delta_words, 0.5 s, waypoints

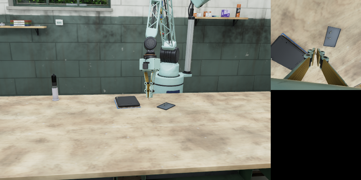R 103 498 1533, 1 97 -24, 77 -16 -62, 8. Base. Camera 580, 0 29 96, 100 -2 0

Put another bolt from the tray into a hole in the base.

R left 28 up 1 away 1 tipnear 1 cw 14 tipleft 7 close 8 B500500500
